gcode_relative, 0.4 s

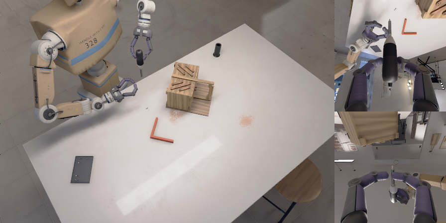R 353 -51 957, 47 86 17, -88 46 11, 6, tips 0 -12 129, 0 11 129. L 368 -7 1129, 19 -60 -77, 94 33 -2, 28, tips 0 22 145, 0 -23 146. Base. Camera 996 -780 2135, -28 47 -84, 85 52 0

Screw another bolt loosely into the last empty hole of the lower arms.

T1 G91 G1 X-1.4 Y-87.4 Z-24.1 A0.3 B33.5 C-0.5 S6.8
T1 M100 (thumb) 0.0 -3.3 2.5
T1 M100 (index) 0.0 4.2 3.6
T2 G91 G1 X23.5 Y24.2 Z8.2 A0.3 B-0.3 C2.5 S12.9
